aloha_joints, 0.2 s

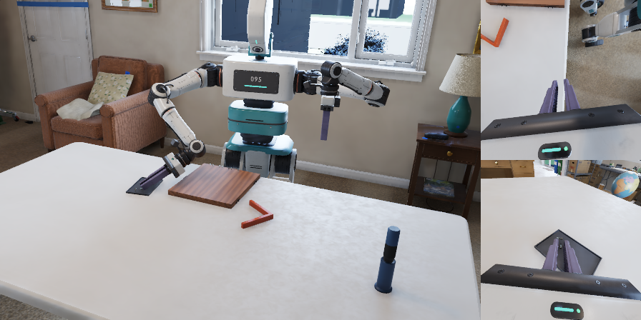R joints 82 31 -121 90 -148 93 134, 575 -359 19, 50 -71 -50, -82 -58 0, 14. L joints 85 65 -60 113 -82 114 -41, 389 321 235, 0 0 -100, -100 0 0, 16. Torso joints 308. Base. Camera 2025 326 767, -91 -19 -37, -21 98 3
[1.478, 1.139, -1.048, 1.979, -1.426, 1.986, -0.711, 0.12, 1.428, 0.539, -2.118, 1.571, -2.590, 1.621, 2.337, 0.11, 0.308, 0.000, 0.000, 0.000]

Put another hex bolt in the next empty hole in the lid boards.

[1.479, 1.138, -1.049, 1.978, -1.426, 1.987, -0.711, 0.12, 1.426, 0.541, -2.119, 1.564, -2.591, 1.611, 2.334, 0.11, 0.308, 0.000, 0.000, 0.000]
